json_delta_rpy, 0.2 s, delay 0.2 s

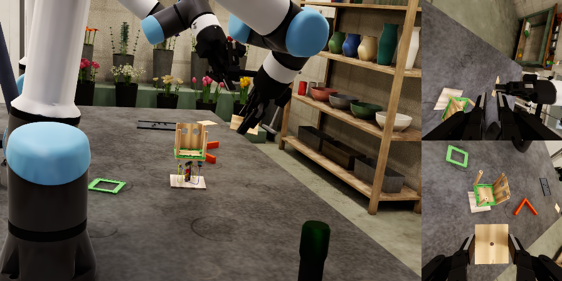R 492 -101 190, -21 52 -83, 35 83 43, 55. L 493 30 260, 26 -69 -68, 23 -63 74, 18. Camera 67 -1169 439, 30 92 -26, 95 -28 10

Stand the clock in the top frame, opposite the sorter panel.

{"right": {"position": {"x": 7.6, "y": 12.7, "z": 12.3}, "rotation": {"roll": 1.5, "pitch": 10.4, "yaw": -9.7}, "grip": 0.59}}
